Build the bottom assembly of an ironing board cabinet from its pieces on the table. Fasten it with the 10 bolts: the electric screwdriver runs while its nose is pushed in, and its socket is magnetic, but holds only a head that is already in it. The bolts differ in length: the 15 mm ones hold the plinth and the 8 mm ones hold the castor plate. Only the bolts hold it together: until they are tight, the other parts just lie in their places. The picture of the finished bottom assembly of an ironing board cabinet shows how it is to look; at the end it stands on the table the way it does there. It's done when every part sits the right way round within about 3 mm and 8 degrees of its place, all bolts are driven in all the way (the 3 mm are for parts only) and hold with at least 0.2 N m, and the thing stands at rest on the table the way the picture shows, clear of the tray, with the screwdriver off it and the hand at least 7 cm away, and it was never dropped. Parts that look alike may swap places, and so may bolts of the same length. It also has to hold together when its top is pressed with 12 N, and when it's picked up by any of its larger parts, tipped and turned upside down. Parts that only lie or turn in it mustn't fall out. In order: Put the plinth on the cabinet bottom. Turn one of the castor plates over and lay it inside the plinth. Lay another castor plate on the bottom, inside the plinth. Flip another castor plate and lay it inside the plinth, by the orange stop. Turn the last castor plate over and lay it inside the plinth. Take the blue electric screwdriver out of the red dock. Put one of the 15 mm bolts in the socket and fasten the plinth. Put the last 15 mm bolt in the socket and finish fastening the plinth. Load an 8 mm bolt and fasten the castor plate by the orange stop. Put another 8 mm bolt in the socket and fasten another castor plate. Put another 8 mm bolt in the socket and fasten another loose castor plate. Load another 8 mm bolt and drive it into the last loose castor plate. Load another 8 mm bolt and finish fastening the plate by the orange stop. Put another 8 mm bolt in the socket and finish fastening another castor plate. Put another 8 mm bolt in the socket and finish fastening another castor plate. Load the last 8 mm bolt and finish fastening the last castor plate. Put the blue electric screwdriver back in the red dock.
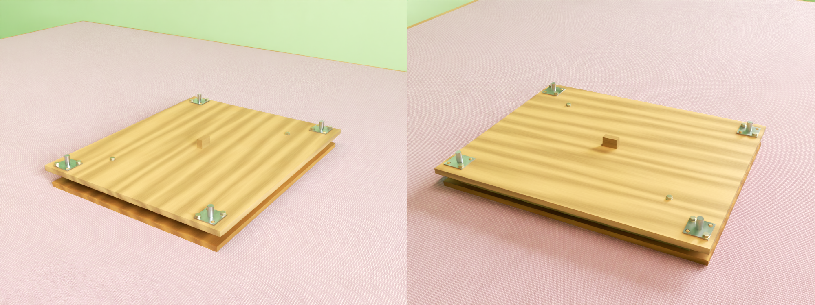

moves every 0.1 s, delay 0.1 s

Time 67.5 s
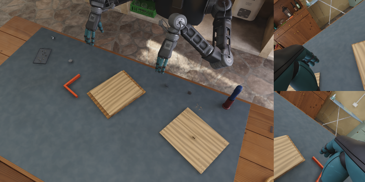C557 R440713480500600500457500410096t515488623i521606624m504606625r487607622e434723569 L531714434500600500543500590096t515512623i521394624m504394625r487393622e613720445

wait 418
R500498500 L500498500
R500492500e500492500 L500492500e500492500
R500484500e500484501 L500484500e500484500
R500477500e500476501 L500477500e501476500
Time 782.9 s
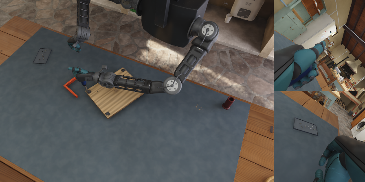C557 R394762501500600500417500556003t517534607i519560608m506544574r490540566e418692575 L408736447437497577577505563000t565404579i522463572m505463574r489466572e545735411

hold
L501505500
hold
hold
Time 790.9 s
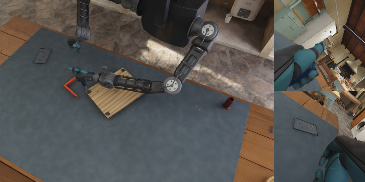C557 R394762501500600500417500556003t517534607i519560608m506544574r490540566e418692575 L408737447437497577577505563000t565404579i522464572m505463574r489466571e545735411

hold
hold
hold
hold
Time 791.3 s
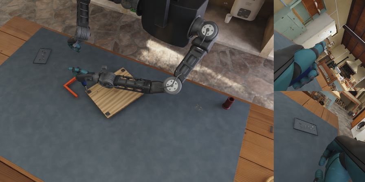C557 R394762501500600500417500556003t517534607i519560608m506544574r490540566e418692575 L408737447437497577577505563000t565404579i522464572m505463574r489466571e545735411

hold
hold
hold
hold
hold
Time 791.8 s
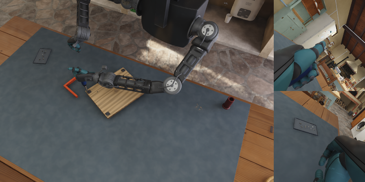C557 R394762501500600500417500556003t517534607i519560608m506544574r490540566e418692575 L408737447437497577577505563000t565404579i522464572m505463574r489466571e545735411

hold
hold
hold
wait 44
R494503500 L502503500
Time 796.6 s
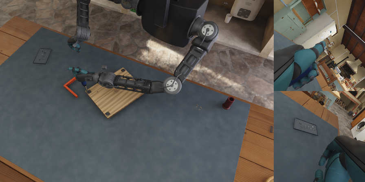C557 R394762501500600500417500556003t517534607i519560608m506544574r490540566e418692575 L408737447437497577577505563000t565404579i522464572m505463574r489466571e545735411

R485507501500500498500 L502500500
R473512501500500497500 L501496500
R463515502499500497500 L500494500i500499495
R456517503499501497500 L501488501
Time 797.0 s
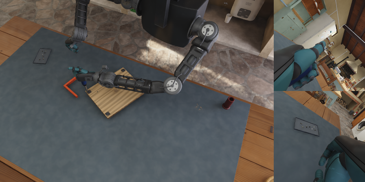C557 R388765501503600500417502556003t517534607i519560608m506544574r490540566e418693574 L408736447437497577577505563000t565404579i522464572m505463574r489466571e545735411

R453518503 L504479503501501501500
R451518503500501499500 L513474508501503501500
R451519505 L524476513501505500500
R453519506 L534477519500507500500
